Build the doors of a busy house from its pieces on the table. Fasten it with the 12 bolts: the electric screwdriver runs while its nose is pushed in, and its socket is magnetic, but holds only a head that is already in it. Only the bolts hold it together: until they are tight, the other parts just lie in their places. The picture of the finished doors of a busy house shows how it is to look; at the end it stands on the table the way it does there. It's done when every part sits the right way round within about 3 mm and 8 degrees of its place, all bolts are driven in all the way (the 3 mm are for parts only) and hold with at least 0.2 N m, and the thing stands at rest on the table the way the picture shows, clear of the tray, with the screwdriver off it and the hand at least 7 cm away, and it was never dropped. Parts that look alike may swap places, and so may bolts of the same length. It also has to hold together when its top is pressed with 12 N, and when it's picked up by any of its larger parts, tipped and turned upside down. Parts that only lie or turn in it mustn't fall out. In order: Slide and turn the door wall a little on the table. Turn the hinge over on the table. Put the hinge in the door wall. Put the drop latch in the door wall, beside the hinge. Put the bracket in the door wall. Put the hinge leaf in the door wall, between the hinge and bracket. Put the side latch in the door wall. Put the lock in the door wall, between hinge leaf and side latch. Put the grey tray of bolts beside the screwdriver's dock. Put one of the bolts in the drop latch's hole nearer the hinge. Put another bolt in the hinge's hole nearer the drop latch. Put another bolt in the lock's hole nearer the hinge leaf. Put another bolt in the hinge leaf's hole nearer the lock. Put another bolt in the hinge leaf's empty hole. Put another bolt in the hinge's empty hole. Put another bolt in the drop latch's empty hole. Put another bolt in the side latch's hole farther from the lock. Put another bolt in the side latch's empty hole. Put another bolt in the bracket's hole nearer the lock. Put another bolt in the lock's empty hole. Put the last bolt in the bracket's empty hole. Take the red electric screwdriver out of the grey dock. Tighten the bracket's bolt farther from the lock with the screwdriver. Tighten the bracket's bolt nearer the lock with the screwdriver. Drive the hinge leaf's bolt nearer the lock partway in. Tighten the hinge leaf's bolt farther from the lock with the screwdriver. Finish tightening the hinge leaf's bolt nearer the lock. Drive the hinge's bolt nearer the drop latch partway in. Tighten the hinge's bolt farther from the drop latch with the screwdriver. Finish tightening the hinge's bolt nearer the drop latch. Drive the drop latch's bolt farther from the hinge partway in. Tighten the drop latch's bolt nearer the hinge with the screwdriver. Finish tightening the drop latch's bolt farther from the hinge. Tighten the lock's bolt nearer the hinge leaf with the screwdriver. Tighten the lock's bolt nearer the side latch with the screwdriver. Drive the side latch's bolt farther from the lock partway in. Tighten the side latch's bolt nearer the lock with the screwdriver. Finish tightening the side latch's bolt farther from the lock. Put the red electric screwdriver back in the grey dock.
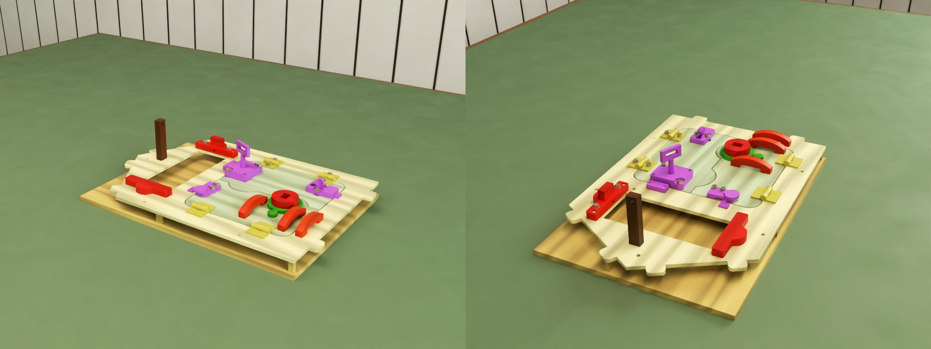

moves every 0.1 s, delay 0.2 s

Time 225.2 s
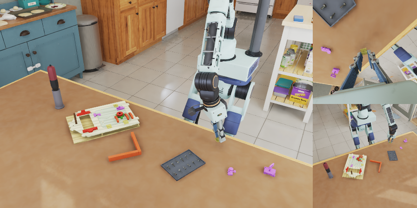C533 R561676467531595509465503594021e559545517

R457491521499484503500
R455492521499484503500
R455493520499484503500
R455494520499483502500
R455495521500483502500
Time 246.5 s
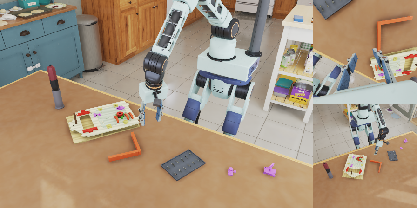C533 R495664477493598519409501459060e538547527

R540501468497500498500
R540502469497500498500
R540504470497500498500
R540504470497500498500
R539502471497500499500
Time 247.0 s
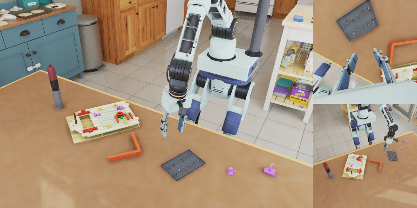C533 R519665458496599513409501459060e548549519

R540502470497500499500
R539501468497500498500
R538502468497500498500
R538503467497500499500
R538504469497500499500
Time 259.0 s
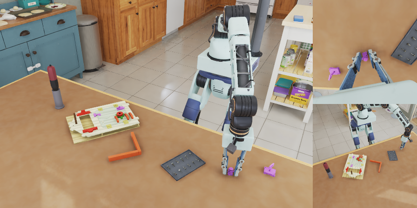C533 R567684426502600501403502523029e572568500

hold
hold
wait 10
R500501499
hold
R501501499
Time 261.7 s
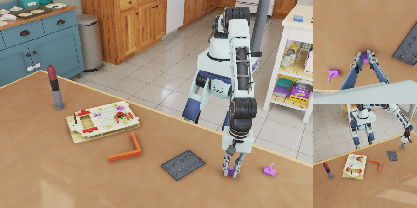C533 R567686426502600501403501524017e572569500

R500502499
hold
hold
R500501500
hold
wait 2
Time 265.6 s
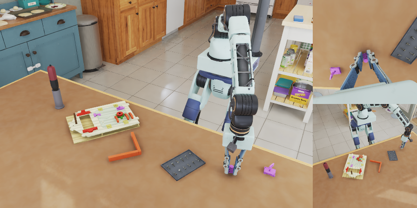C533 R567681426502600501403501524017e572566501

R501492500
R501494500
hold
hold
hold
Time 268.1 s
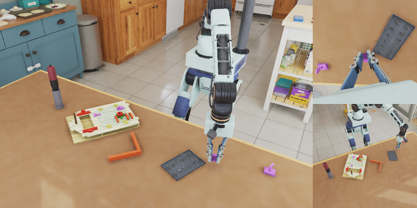C533 R551677436502600501403501524017e558564511

B500479500
B500485500
B500492500
hold
hold
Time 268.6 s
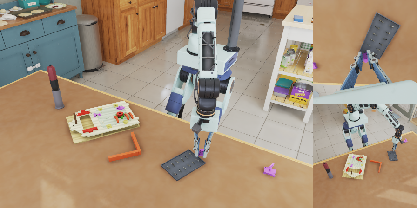C533 R541677443502600501403502524017e547564519

hold
hold
hold
hold
hold
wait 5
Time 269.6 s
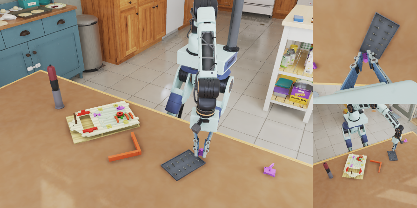C533 R541677443502600501403501524017e546564519

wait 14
R499500500
R497500502500502500500
R493499504500505500500
R488497506500508500500
R484497509500510500500
R479496512500514500500
R475496514500517500500
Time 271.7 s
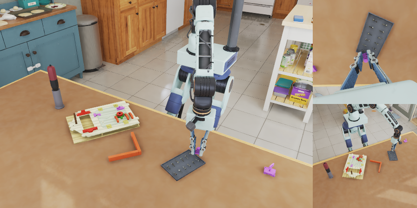C533 R536676446502600500406501535017e544561521

R473495515500518500500
R473496516501518500500
R473496515501518500500
R474498515501518500500
R473497515500518500500
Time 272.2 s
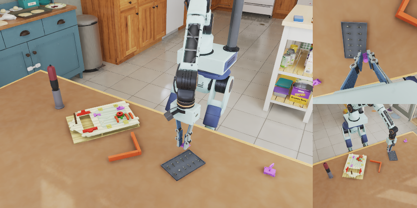C533 R522674454502600500423501564017e540556525

R472496516500518500500
R473497516500518500500
R473498516500518501500
R472498515500518501500
R472497517500518500500
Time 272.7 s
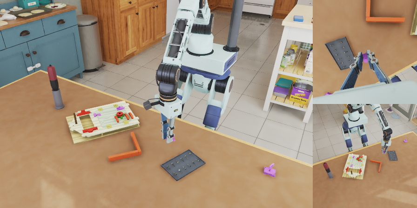C533 R506673462501600500450501587017e535552528

R472497517500518500500
R473497516500518500500
R473497515500518500500
R473498515500517500500
R473498515501518500500
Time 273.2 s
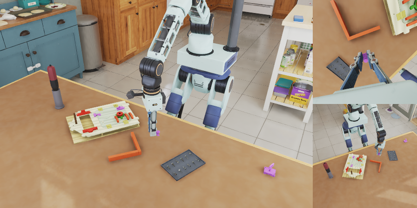C533 R491671471501600499483501599017e530550532

R473498515500518500500
R473498515500518501500
R473498516500518501500
R473499515500518500500
R472500516500518500500
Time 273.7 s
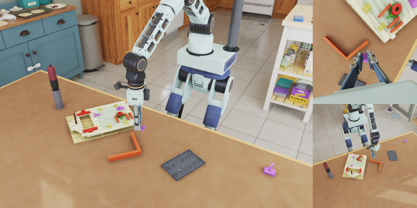C533 R477670479501600499514501599017e526551533

R472500516500518500500
R473499516500518500500
R474499516500518500500
R474499516500518501500
R474500516500518501500
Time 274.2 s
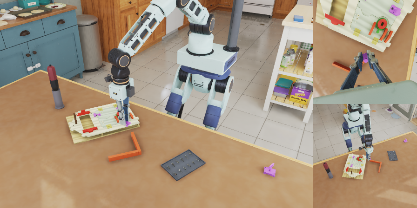C533 R462670488500600499547501588017e520553535

R474501516500518500500
R473502515500518500500
R473502515499518500500
R473504515499517501500
R475505514500516501500
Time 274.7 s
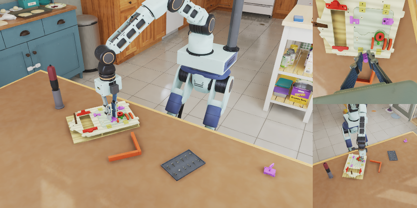C533 R448670496500600499575501567017e513557537

R479506512500514500500
R483506510500511500500
R488507507500508501500
R492509504500505501500
R496509502500503500500
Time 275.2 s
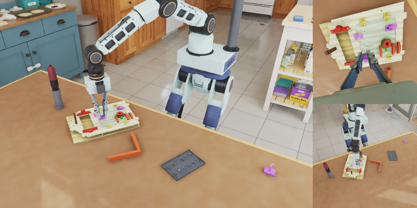C533 R435674503499600499590501544017e506563538

R498508500
R500504499
hold
hold
R500500500
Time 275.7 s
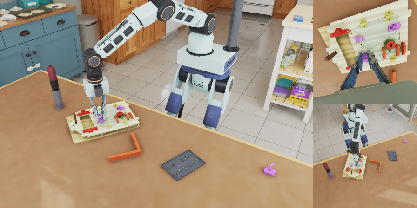C533 R434677504499600499591501541017e504566538

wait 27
R500502500
R501505500
R501506500500500501500
R501505500
hold
R500502500
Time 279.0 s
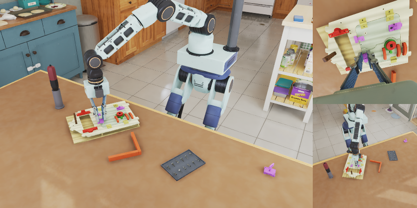C533 R434679504499600499591502541017e505566537

hold
hold
hold
hold
hold
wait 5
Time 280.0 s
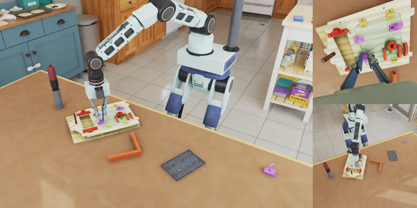C533 R435679504498600499591502541017e505567537

hold
hold
hold
hold
R500500500499500499500
R500500500499500498500
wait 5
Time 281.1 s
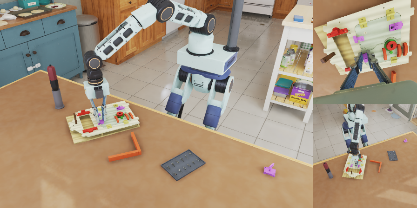C533 R435680504500600498591501541017e504567538

hold
hold
hold
hold
hold
hold
hold
hold
hold
R500502500
R500503500
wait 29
R500501500500500500515
R500501500500500500508
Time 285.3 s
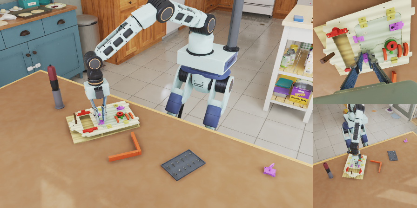C533 R435680503500600498591501541017e503567538

hold
hold
hold
R500497499
R500493499
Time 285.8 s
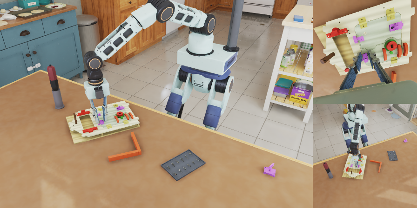C533 R435680504500600498591501541025e504567538

R500489500
R501488500
R500490500
R500493500
R500497500
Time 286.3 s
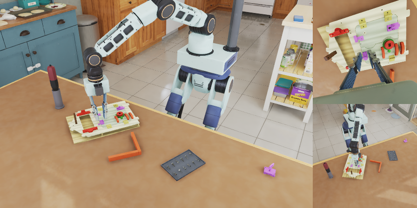C533 R435675503500600498591501541026e504565538

hold
hold
R500500500
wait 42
R500498500
R499495499
R499492499
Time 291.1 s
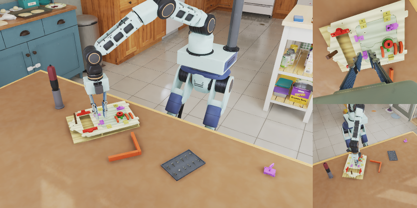C533 R435674504500600498591501541025e505564539

R500491500
R500492500
R500493500
R500496500
hold
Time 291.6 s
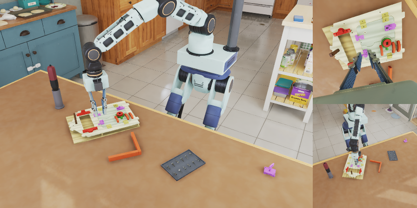C533 R435670503500600498591501541026e505562539

hold
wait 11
B500504500
B500511500
B500519500
B500525500
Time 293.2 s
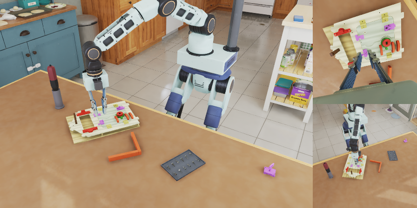C533 R435669503500600498591501541026e507562538

B500528500
B499528500
B499525500
B500520500
B500512500
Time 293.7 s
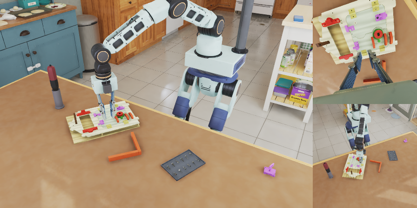C533 R446669496500600498591501541026e517562532

hold
hold
hold
hold
hold
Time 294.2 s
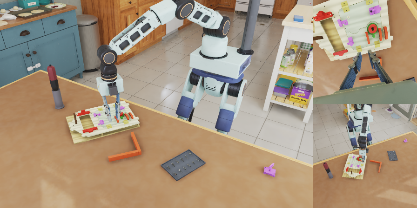C533 R451669493500600498591501541026e522562529

hold
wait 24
R502500499
R506500497500498500500
R513500494500496500535
R521500492500493500500
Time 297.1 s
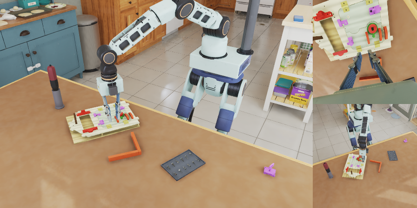C533 R452669493500600498591501542026e522561529

R530500488500491500500
R540500482500488500500
R546500478500486500500
R547499478501486500500
R547499478501486500500
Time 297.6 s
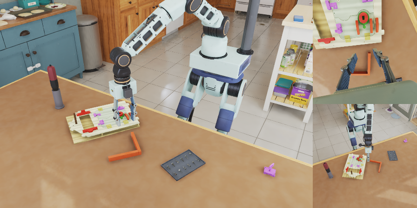C533 R468670486500600498582501557061e530555527

R548499477500485500500
R548499478500485500500
R547500478500486500500
R546501478501486500500
R546501477500486500500
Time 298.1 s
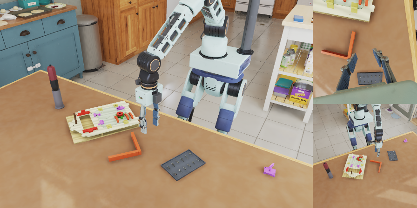C533 R494669474500600498564502577061e545548524

R547500477500486499500
R548500479500486499500
R548500479500486500500
R547500479500485500500
R547499478500485500500
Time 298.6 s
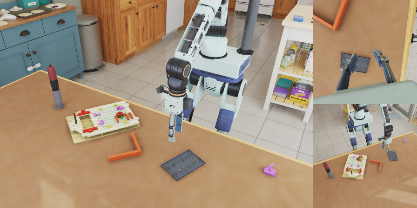C533 R522669461500600499538501592060e560546520

R547499479500486500500
R548498478500486500500
R547499478500486500500
R547499478500486499500
R547499480500486499500
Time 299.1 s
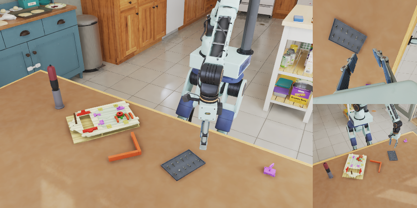C533 R546669450500600499514501599061e569547518

R547498480500486500500
R546499479500486500500
R545499477500486500500
R545500479500485500500
R543500482500487500500
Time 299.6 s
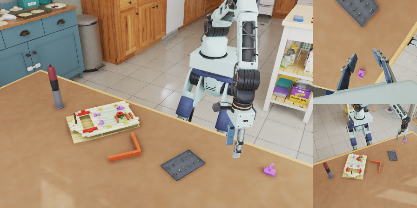C533 R574668437500600500484500599061e581555513

R537500484500489499500
R530501487500492499500
R521502490499494500500
R515501492499495500500
R511500494
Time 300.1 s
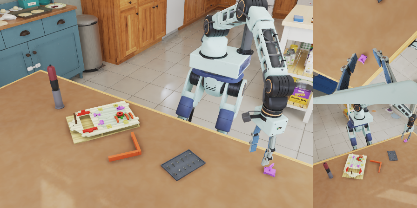C533 R592668429501600500466500594061e588562510

R507501497500498500500
R504501499
R501500499
hold
hold
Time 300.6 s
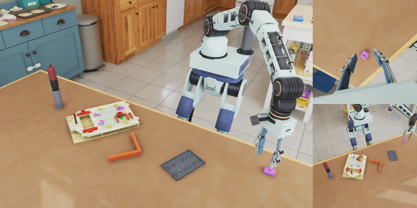C533 R597669427500600500462500592061e590566508

hold
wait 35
R501500500499498500500
R503501500499497501500
R506501501498495502500
R508502502498493503460
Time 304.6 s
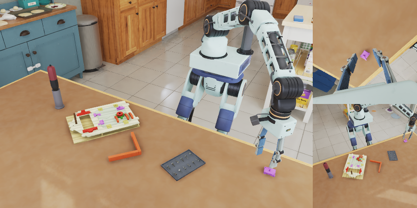C533 R597669427500600499460501591061e590565509

R511502502497491505460
R512503502496489506460
R512503502496489506467
R509504501497491505500
R507506501499493504500
